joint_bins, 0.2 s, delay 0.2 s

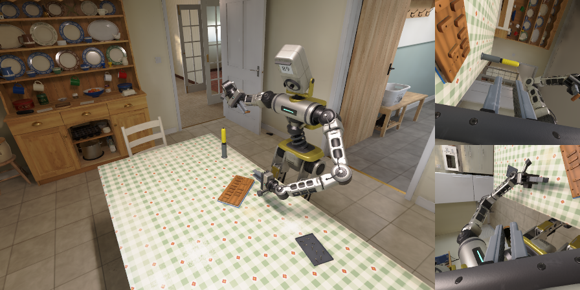R joints 50 71 -18 126 -46 77 41, 305 -159 451, -1 84 -54, 29 -52 -81, 11. L joints 35 44 -73 87 -17 49 -31, 382 35 142, 0 -100 0, 1 0 100, 19. Torso joints 457. Base. Camera 1137 885 936, -46 -76 -47, -84 54 -5

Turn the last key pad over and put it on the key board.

108 111 112 125 111 105 117 0 128 128 128 128 128 128 128 45 128 128 128 128
